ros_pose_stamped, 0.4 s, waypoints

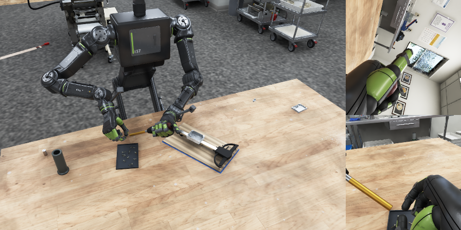R 536 -236 102, 45 50 -74, 83 -54 14, 1, tips 18 35 107, 18 59 108, 7 44 74, -10 40 66, -22 39 59. L 654 -126 253, 29 -57 77, -87 19 47, 0, tips 67 -95 80, 21 -40 77, 5 -35 72, -11 -34 70, -29 -46 76. Base. Camera 1404 -378 907, -73 30 -62, 37 93 1
right_pose: {position: {x: 0.5362, y: -0.2362, z: 0.1019}, orientation: {x: -0.808, y: -0.467, z: -0.341, w: 0.110}}
right_gripper: {position: 0.0011}
right_thumb: {thumb_x: 0.0178, thumb_y: 0.0351, thumb_z: 0.1068}
right_index: {index_x: 0.0185, index_y: 0.0588, index_z: 0.1082}
right_middle: {middle_x: 0.0066, middle_y: 0.0437, middle_z: 0.0737}
right_ring: {ring_x: -0.0097, ring_y: 0.0401, ring_z: 0.0663}
right_little: {little_x: -0.0217, little_y: 0.0395, little_z: 0.0592}
left_pose: {position: {x: 0.6536, y: -0.1261, z: 0.2532}, orientation: {x: 0.337, y: -0.050, z: 0.541, w: 0.769}}
left_gripper: {position: 0.0000}
left_thumb: {thumb_x: 0.0674, thumb_y: -0.0947, thumb_z: 0.0795}
left_index: {index_x: 0.0213, index_y: -0.0403, index_z: 0.0771}
left_middle: {middle_x: 0.0048, middle_y: -0.0355, middle_z: 0.0722}
left_ring: {ring_x: -0.0114, ring_y: -0.0339, ring_z: 0.0702}
left_little: {little_x: -0.0288, little_y: -0.0462, little_z: 0.0759}
base: {forward: 0.0000, left: 0.0000, turn_left: 0.000}

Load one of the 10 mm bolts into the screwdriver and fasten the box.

right_pose: {position: {x: 0.5345, y: -0.2324, z: 0.0992}, orientation: {x: -0.811, y: -0.471, z: -0.333, w: 0.102}}
right_gripper: {position: 0.0014}
right_thumb: {thumb_x: 0.0178, thumb_y: 0.0349, thumb_z: 0.1071}
right_index: {index_x: 0.0185, index_y: 0.0590, index_z: 0.1082}
right_middle: {middle_x: 0.0066, middle_y: 0.0435, middle_z: 0.0732}
right_ring: {ring_x: -0.0097, ring_y: 0.0401, ring_z: 0.0664}
right_little: {little_x: -0.0214, little_y: 0.0396, little_z: 0.0585}
left_pose: {position: {x: 0.6511, y: -0.1047, z: 0.2604}, orientation: {x: 0.362, y: -0.093, z: 0.554, w: 0.744}}
left_thumb: {thumb_x: 0.0646, thumb_y: -0.0959, thumb_z: 0.0800}
left_index: {index_x: 0.0214, index_y: -0.0403, index_z: 0.0733}
left_middle: {middle_x: 0.0053, middle_y: -0.0372, middle_z: 0.0682}
left_ring: {ring_x: -0.0115, ring_y: -0.0355, ring_z: 0.0671}
left_little: {little_x: -0.0288, little_y: -0.0457, little_z: 0.0743}
base: {forward: 0.0000, left: 0.0001, turn_left: 0.001}
